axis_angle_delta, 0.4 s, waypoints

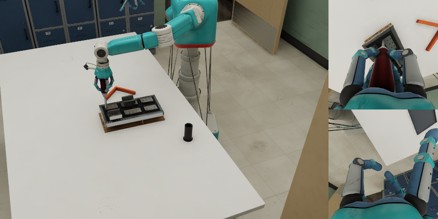R 378 -279 253, 0 0 -100, 60 -80 0, 13, tips 0 -13 111, 94 0 110, 0 13 111, -92 0 112. L 486 592 199, 3 1 -100, 50 -87 1, 26, tips 0 20 122, 19 0 122, 0 -19 122, -18 0 122. Base. Camera 239 2112 1233, -3 -79 -61, -100 3 1

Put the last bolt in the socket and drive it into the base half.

right position: 0.0 0.0 0.1; rotation: -0.10 -0.37 0.93 0.3; gripper: 1.3; thumb: 0.0 -0.1 0.0; index: 0.3 0.0 -0.3; middle: 0.0 0.1 0.0; ring: -0.3 0.0 -0.3
left position: 0.0 0.0 -0.6; rotation: -0.48 0.43 -0.77 0.6; gripper: 1.1; thumb: 0.1 -2.9 -2.0; index: -3.9 -0.1 -3.3; middle: 0.4 3.9 -3.3; ring: 3.4 -0.1 -2.4
base: -0.1 0.0 0.0
